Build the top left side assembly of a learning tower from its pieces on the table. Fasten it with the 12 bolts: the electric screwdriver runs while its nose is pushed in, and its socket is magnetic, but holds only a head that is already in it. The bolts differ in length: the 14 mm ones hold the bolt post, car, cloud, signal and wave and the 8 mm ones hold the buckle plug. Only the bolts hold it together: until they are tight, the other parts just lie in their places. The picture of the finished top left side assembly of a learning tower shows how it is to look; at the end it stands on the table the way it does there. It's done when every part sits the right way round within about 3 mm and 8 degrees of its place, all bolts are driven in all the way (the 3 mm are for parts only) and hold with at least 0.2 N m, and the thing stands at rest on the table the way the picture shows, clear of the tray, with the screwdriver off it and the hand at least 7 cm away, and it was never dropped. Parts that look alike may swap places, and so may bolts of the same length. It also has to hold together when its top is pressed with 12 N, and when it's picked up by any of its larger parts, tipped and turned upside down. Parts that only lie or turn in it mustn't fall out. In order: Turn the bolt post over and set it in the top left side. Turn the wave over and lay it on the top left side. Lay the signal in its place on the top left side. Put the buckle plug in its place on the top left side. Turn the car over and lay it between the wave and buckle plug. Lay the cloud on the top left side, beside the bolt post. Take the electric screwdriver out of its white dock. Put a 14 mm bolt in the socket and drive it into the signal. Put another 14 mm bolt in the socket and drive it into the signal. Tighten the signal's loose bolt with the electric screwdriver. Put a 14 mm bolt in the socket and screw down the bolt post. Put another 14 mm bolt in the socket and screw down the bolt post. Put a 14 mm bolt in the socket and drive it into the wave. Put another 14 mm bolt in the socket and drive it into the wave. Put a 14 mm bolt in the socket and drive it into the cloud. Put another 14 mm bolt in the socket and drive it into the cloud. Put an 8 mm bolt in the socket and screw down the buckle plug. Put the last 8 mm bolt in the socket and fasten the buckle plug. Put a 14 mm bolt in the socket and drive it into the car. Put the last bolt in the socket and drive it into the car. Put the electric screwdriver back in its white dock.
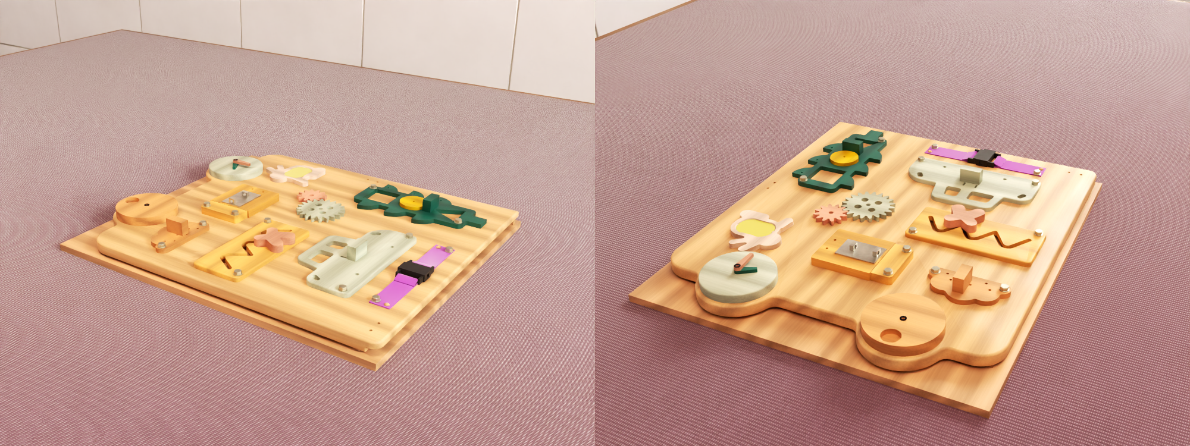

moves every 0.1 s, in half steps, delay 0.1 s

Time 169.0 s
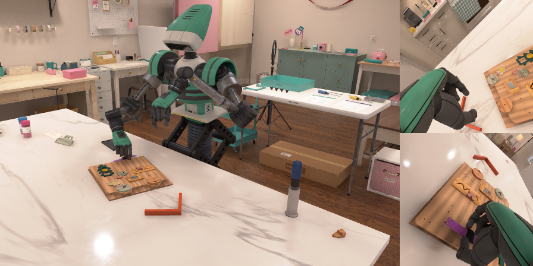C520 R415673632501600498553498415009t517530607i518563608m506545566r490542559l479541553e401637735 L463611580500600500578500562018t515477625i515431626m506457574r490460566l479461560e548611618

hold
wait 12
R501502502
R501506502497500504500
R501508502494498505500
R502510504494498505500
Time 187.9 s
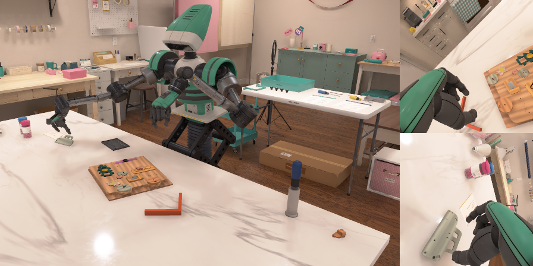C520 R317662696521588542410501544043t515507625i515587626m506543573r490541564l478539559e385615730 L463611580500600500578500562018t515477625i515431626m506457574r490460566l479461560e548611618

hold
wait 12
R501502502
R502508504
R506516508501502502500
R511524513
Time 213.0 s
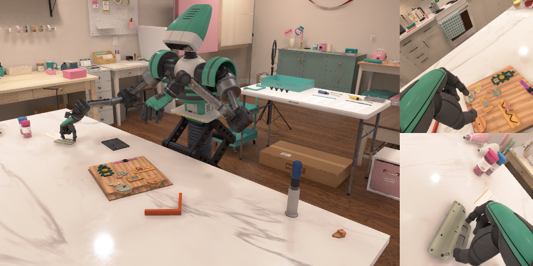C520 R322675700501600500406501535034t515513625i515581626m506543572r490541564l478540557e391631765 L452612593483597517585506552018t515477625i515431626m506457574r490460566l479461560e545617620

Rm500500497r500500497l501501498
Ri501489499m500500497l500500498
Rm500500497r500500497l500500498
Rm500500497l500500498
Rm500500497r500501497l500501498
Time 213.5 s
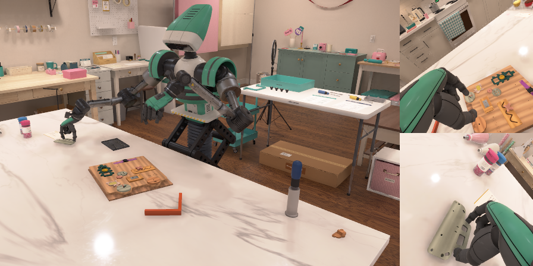C520 R322675700501600500406501535034t515513625i515581625m506543567r490540560l479540554e391631765 L452612593483597517585506552018t515477625i515431626m506457574r490460566l479461560e545617620

Rm500500497l500501498
Rm500501498r500501498l500501498
Rm500501498r500501498
Rt501511499l500501499
Rm500501499r500501499
Rr500501499
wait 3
Ri500489499
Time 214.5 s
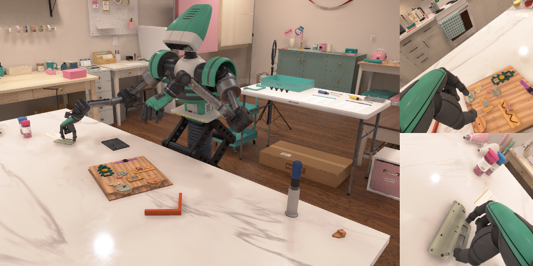C520 R322675700501600500406501535035t515513625i515581625m506545563r490543556l478542551e391631765 L452612593483597517585506552018t515477625i515431626m506457574r490460566l479461560e545617620

hold
hold
hold
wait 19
R500498500 L496500506502504504500
R500496500 L493500512504510509500t500499500
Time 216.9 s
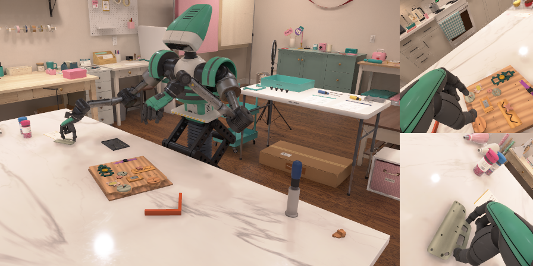C520 R322675700501600500406501535035t515513625i515581625m506545563r490543556l478542551e391631765 L452612593483597517585506552018t515477625i515431626m506457574r490460566l479461560e545617620

R502486499 L487502524507518519500
R502474499i502489499 L481504534511524526500t500498500i500501500
R502458499t500512498 L478506540513530531500t500499500
R502446499 L474504542513534536500t500499500i500501500
R513444494492500497500 L472506543514534538500i500501500
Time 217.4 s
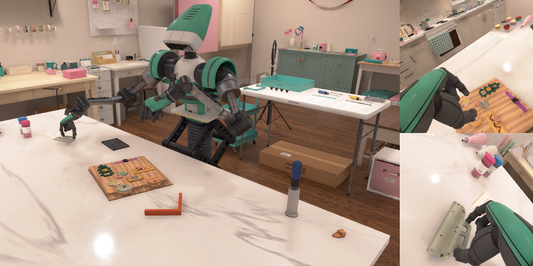C520 R322670700501600500406501535035t515513624i515581625m506545563r490543556l478542551e390630765 L447613601469591529591519536016t515475625i515431626m506457574r490460566l479461560e545624625

R529448486484500495500e496492515 L472508543516534537500t500499500i500501500
R549458478472498489500t501511499 L473508545516534537500t500499500
R567464469462496486500 L471508546516534537500t500498500i500502500
R578472464454494485500 L471508546516534537500i500501500
R583476461452494484500 L470506544516534537500i500501500
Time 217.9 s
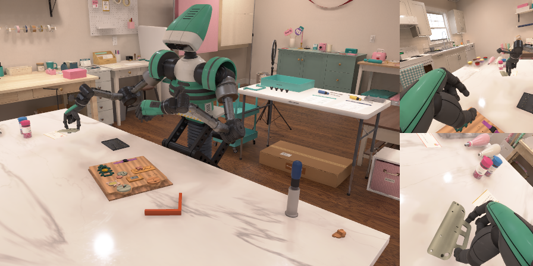C520 R333657695508598480406514532035t514514624i516581625m506545563r490543556l478542551e391631769 L439614613454571552587548511014t515474625i515433626m506457574r490460566l479461560e537636633

R585478460452494484500i500489499 L469506545513534536500t500499500i500501500
R586478457452494484500 L467508546513534536500
R585480456452494484500 L469510546512530530500
R583480456452494484500 L471512546510524524500
R585480456452494484500 L474514542505514515500
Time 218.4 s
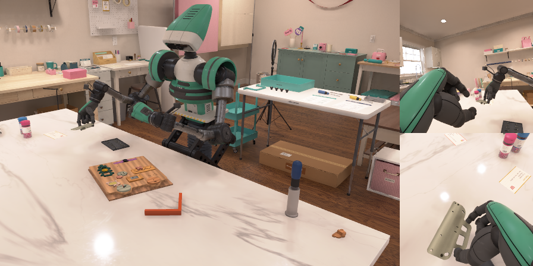C520 R358649681525575438410541513035t514514624i515581625m506545563r490543556l478542551e408644775 L429616627454546576566575494012t515472625i515434626m506457574r490460566l479461560e520644642

R588480456452494484500 L478518540504506507500
R586480457452494484500e580534507 L484516530
R583482456452494484500 L489510519
R583482456452494484500 L495504509
R584482454452494484500
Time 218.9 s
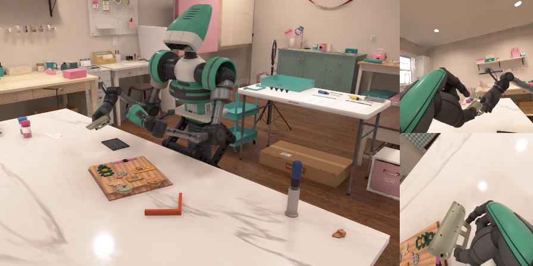C520 R380643670536540416416554490035t514514624i515581625m506545563r490543556l478542551e425651776 L425619635456542579561579493012t515472625i515434626m506457574r490460566l479461560e517646646

R586482453452494484500
R585480451452496484500e563502515
R583480452450496485500e536494527
R583482452452494484500e520492526
R584486454454494485500
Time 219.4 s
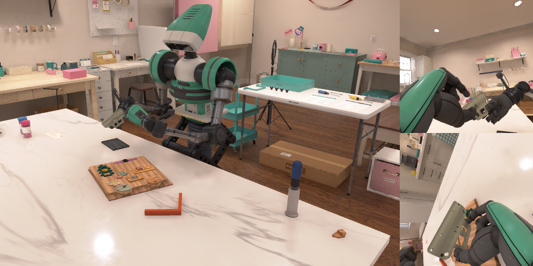C520 R403636657543494410426555461035t514514624i515581625m506545563r490543556l478542551e444654779 L425619635455542579561579493012t515472625i515434626m506457574r490460566l479461560e517646646

R581486456455494486500
R565490465465496488500 L501500502500502500500
R542494477478498491500
R522498489489498496500
R507500496
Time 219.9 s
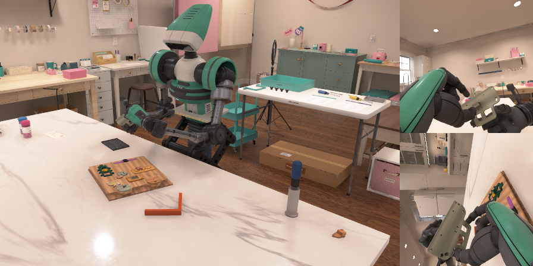C520 R421631648543458420434546441035t514514624i515581625m506545563r490543556l478542551e445653780 L425619636456542579561579492012t515472625i515434626m506457574r490460566l479461560e517646646

Rt502511499
hold
Rt501511499
hold
hold
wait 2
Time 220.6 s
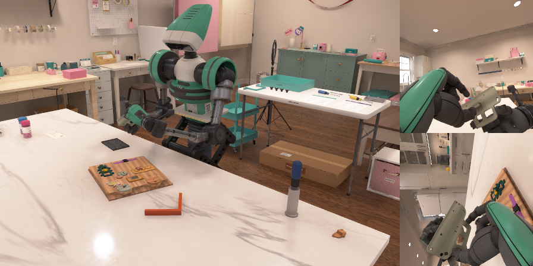C520 R422631647544457421435546440035t515513624i515581625m506545563r490543556l478542551e444653780 L425619636456542579561579492012t515472625i515434626m506457574r490460566l479461560e517645646

hold
Rt500511499
hold
hold
hold
hold
hold
hold
hold
Rt500511499
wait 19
L498500501
L496504504
L493508512
L489512519
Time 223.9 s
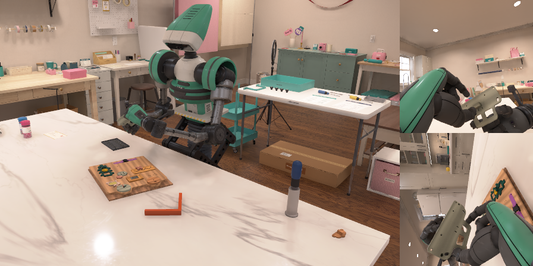C520 R422631647544457421435546440035t515514624i515581625m506545563r490543556l478542551e444653780 L424620636456542579561579492012t515472625i515434626m506457574r490460566l479461560e517646646

L486514521501500502500
L487512518
L490508516
L493506512e504502500
L495504509
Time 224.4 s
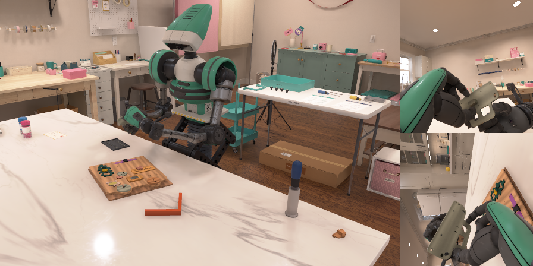C520 R422631647543457421435546440035t515514624i515581625m506545563r490543556l478542551e444653780 L421623641456541580561579492012t515472625i515434626m506457574r490460566l479461560e516647649

L498504505
L498502505
hold
hold
Lt500497500i501504500
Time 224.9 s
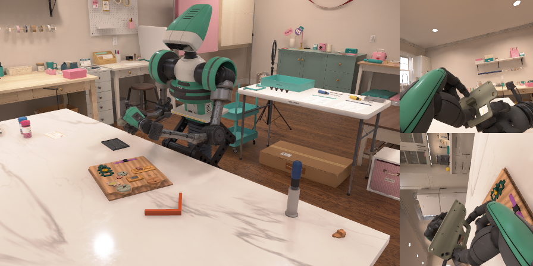C520 R422631647543457421435546440035t515514624i515581625m506545563r490543556l478542551e444653780 L420624642456541580561579492012t515472625i515434626m506457574r490460566l479461560e517647649

Lt500495500i501506500
Lt500495500i501506500
Lt500497500i500506500
Lt500501500i501506500
Li501506500
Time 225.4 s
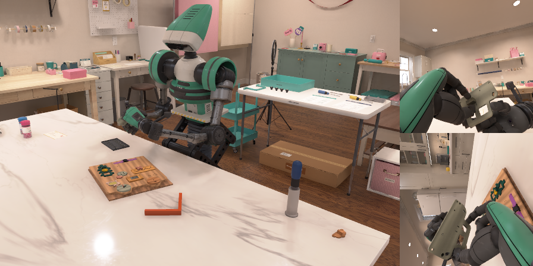C520 R422631647543457421435546440035t515514624i515581625m506545563r490543556l478542551e444653780 L420624642456541580561579492004t515467625i516441626m506457574r490460566l479461560e517647649

Lt500496499i501504499
Lt501491498i501508497m500500498r500500498l500500499
R500498500 Lt501487496i502512495m500500497r500500497l501500497
Lt501489496i502512495m500500497r500500497
Lt501488496i502512495m500500497r500500497l501500497
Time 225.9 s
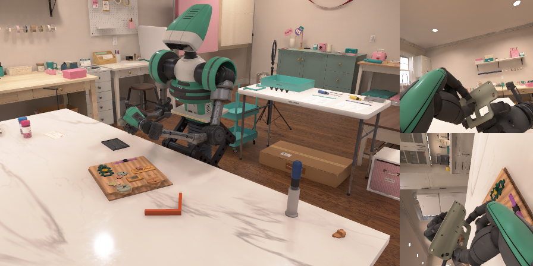C520 R422631647544458421435546440035t514513624i515581625m506545563r490543556l478542551e444653780 L420623642456541580561579492000t516464624i517446625m506456572r490460565l479461558e517647649

Lm500500497r500500497l500500497
Lm500500497r500500497
Rt502511499 Lt501489497m500500497r500500497l500500498
Lm500500497r500499497l500499498
Lm500500497l500499498
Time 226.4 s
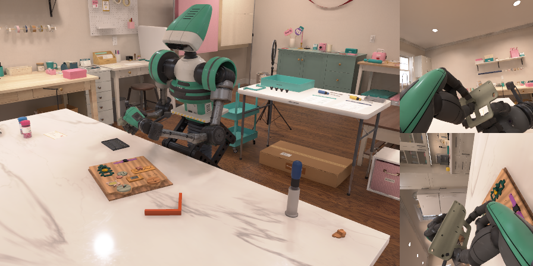C520 R422631647544457421435546440035t514513624i515581625m506545563r490543556l478542551e444653780 L420624642456541580561579492000t516463624i517446625m506456568r490460560l479461554e517647649

Lm500500497r500499498
Ll500499499
Lm500499498r499499498
Rt501510499i501490499 Ll500499499
Rt501505500i501495500 Lr500499499l500499499
Rt500499500i500501500 Lr500498499
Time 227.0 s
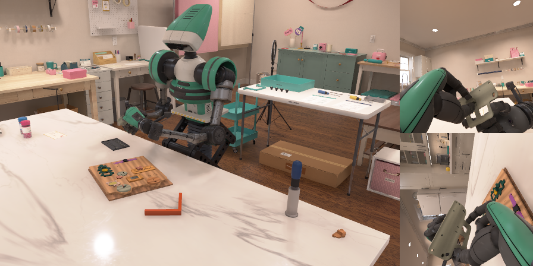C520 R422631647544458421435546440035t514513624i515581625m506545563r490543556l478542551e444653780 L420624642456541580561579492000t516463624i517445625m506455563r490458556l479459551e517647649

Rt500499500i500501500
Rt500498500i500502500
Rt500498500i500502500
Rt500496500i500504500
Rt501494500i500505500m500499505r500499504l500498504
Ri500503500m500498507l500499503
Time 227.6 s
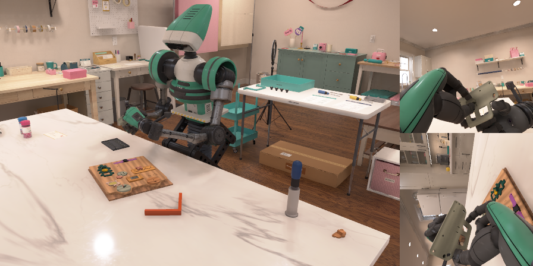C520 R422630647543457421435546440040t514510624i515585625m506545563r490543556l478542551e444653779 L420624642456541580561579492000t515463624i517446625m506455563r490457556l478458551e517647649

Rm500498507r500498506l501498505
Rm500500506r500499503l500500503
R494506514m500500504l500500503
R483516533m500500503r500500502l500500502e427474552
R477522545498500501500m500500502
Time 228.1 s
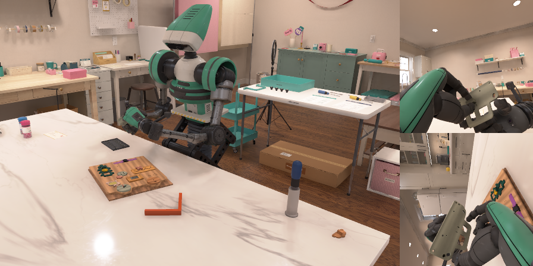C520 R422631648543457421435546440046t515505624i515588625m506543572r490541562l478540557e442653781 L420624642456541580561579492000t515463624i517446625m506455563r490457556l478458551e517647649

R476522546r500500502l500500501
R480518532r500500502l500500501
R491508513r500500502
R501500502r500500502l501499501
Rl501499501
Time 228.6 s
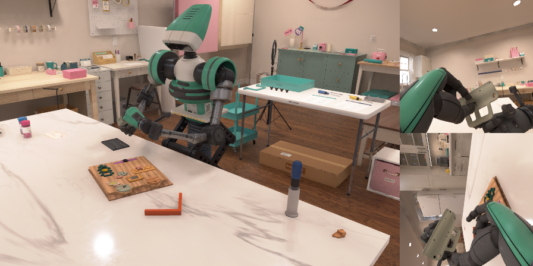C520 R417636657543457421434545440046t515505624i515588625m506543574r490540565l478540559e413638793 L420624642456541580561579492000t515463624i517446625m506455563r490457556l478458551e517647649

hold
hold
hold
hold
hold
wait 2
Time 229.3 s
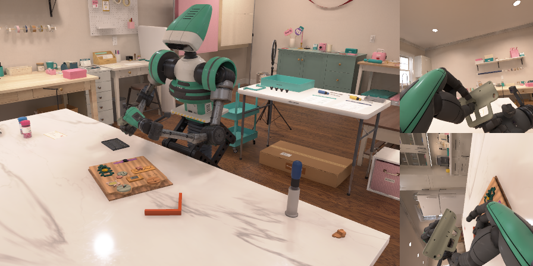C520 R417636657544457421434545439046t515505624i515588625m506543574r490540566l479539560e413638793 L420624642456541580561579492000t515463624i517446625m506455563r490457556l478458551e517647649

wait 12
R500498500 L500500500
R494486501504498503500 L500506496493502499500
R487468502507496510500 L500514491485506496500
R475444508512492519500e592544492 L499526485475510495500
R461428515518490527500 L499536480466514490500
R452416515521488534500 L497546475456516488500
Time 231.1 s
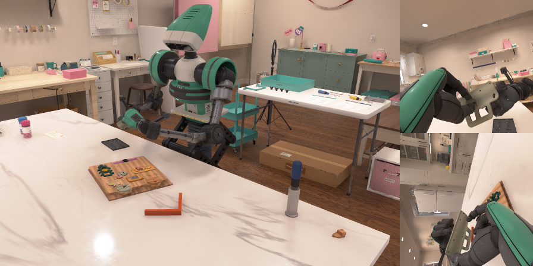C520 R413627658551467421433542439046t515505624i515588625m506543574r490540566l479539560e426645793 L420629640462554575562575478000t515463624i517446625m506455563r490457556l478458551e515645645

R447412515522488536500 L494552474452518488500
R447424515523486538500 L496552473452518488500
R445440516525484541500 L500552473452518488500
R442460518527484545500 L502552472449518487500
R440474519528482547500 L500552473449518487500
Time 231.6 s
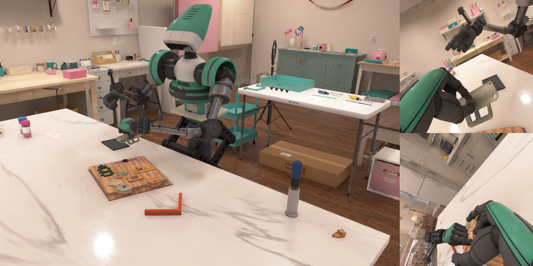C520 R399610662566506425427530438046t515505624i515588625m506543574r490540566l479539560e406635790 L420644632481585549563549440000t515463624i517446625m506455563r490457556l478458551e511635634

R440482519528482547500 L500554473449518487500
R439486517530482548500 L501554475452518488500
R441486516530482548500 L500554478457516490500
R443486515530482548500 L500552482462512492500i501511496
R443488515528482548500 L499548489475508495500
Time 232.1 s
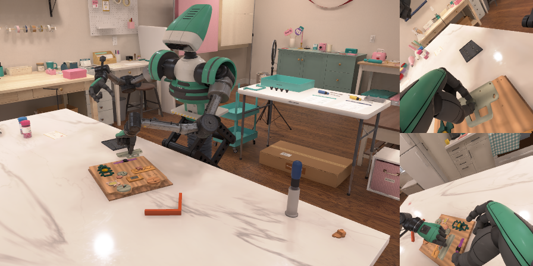C520 R383607667564554445429515432046t515505624i515588625m506543574r490540566l479539560e388616788 L421660623497599510555511417000t515463624i517446625m506455563r490457556l478458551e507629630

R443488515528482548500 L499540494485506496500
R443490515530484548500 L499530498t502489496
R444492514530484548500 L500518500
R447500515528482548500 L501508502
R448506517528482548500
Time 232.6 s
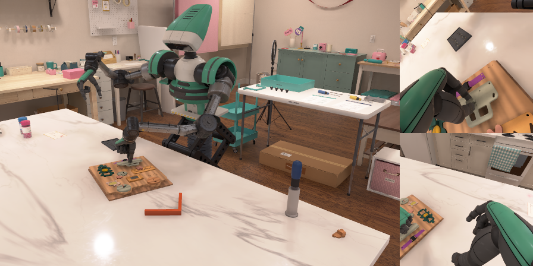C520 R365607673534591476438503421046t515505624i515588625m506543574r490540566l479539560e378605776 L421669622499600501552501414000t515463624i516446625m506455563r490457556l478458551e506629630

R450512516529484546500 L500500500
R453516512526486543500
R464516509521488534500
R477510507513492522500
R488504504506496513500
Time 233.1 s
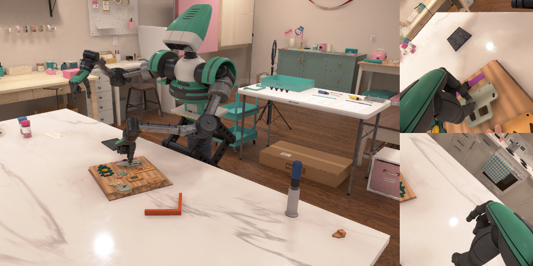C520 R353611676504600498448500415046t515505624i515588625m506543574r490540566l479539560e377602772 L421669622499600501552501414000t515463624i516446625m506455563r490457556l478458551e506629630

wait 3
R500500500
hold
Lt501489496
hold
hold
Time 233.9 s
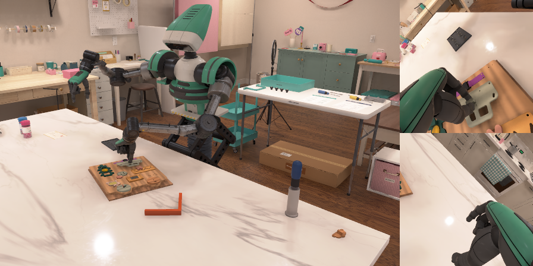C520 R352611677500600500449500414046t515505624i515588625m506543574r490540566l479539560e377602772 L421669622499600501552501414000t515463624i516446625m506455563r490457556l478458551e506629630

Li502512495
hold
hold
Li502511496
hold
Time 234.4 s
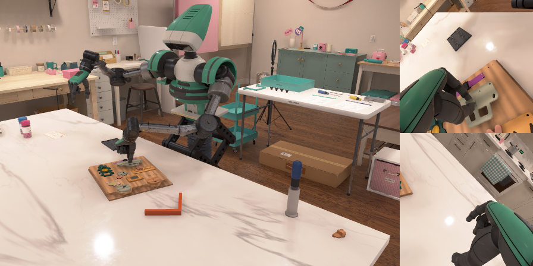C520 R352611677500600500449500414046t515505624i515588625m506543574r490540566l479539560e377602772 L421669622499600501552501414000t515463624i516446625m506455563r490457556l478458551e506629630

hold
hold
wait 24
L500502500503498501500
L499504498506496504500
L499506498508496503500
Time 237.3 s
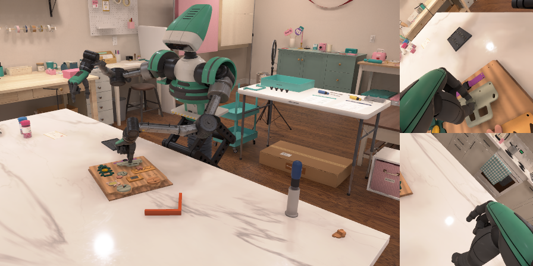C520 R352611677500600500449500414046t515505624i515588625m506543574r490540566l479539560e377602772 L421669622499600502553502415000t515463623i516446625m506455563r490457556l478458551e507630631

L499504498505496502500
hold
L500500500
hold
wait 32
L500500500503498501500
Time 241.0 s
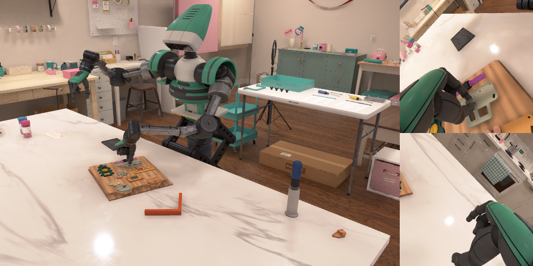C520 R352611677500600500449500414046t515505624i515588625m506543574r490540566l479539560e377602772 L421670622497600505554506416000t515463623i516446625m506455563r490457556l478458551e507630631

L500504500503494501500
L498506501
L500504500500498500500
L501502502
L501502502t501492498
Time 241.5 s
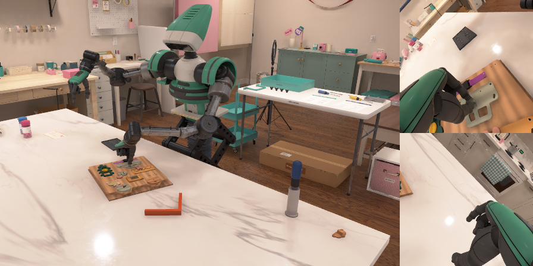C520 R352611677500600500449500414046t515505624i515588625m506543574r490540566l479539560e377602772 L420671622497600506557507418000t515460623i517449624m507455563r490456555l479458551e507631631

L500502500i502509496
hold
Lt501491497
L502502499
hold
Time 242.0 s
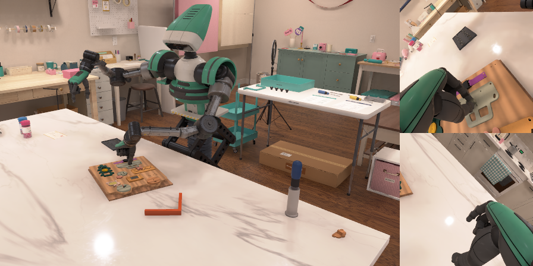C520 R352611677500600500449500414046t515505624i515588625m506543574r490540566l479539560e377602772 L420671622497600506557507418000t515461623i518449624m507455563r490456555l478458551e507631631

Lt501492497
L500502500t501497499i500503499m500500501r500501502l500501501
L500500500t500501500i499498500m500501503l500501502
R500500500 L500498500t500503500i499496500r500501502
Lt500505500i499494500m500501503r500501502l501501502
Lt500507501i499492501m500500503r500501503l501501503
